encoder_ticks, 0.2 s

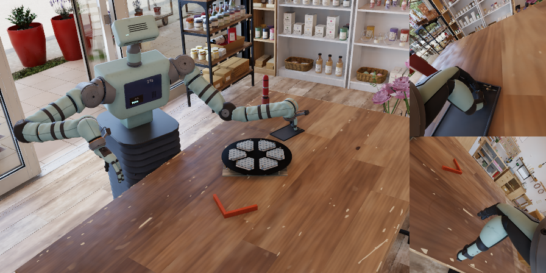R joints 19 81 -3 130 86 -81 62, 453 -320 149, 1 0 -100, 98 17 1, 81, tips 13 -11 103, 18 87 105, 3 89 105. L joints 50 23 53 60 -14 -116 141, 462 630 0, 17 20 -96, 82 -57 3, 0, tips 15 -30 90, 15 -50 91, 6 -36 62. Torso joints 185. Base. Camera 1763 -737 1007, -74 47 -48, 57 82 -7
2264,2968,2009,3525,3022,1127,2750,81,13,-11,103,18,87,105,3,89,105,2618,2308,2652,2736,1889,727,3650,0,15,-30,90,15,-50,91,6,-36,62,185,0,0,2048

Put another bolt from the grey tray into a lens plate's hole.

2269,2968,2006,3524,3022,1125,2751,81,13,-11,103,18,89,104,3,89,105,2625,2309,2649,2717,1886,734,3659,0,15,-30,90,15,-50,92,6,-37,62,185,0,0,2048
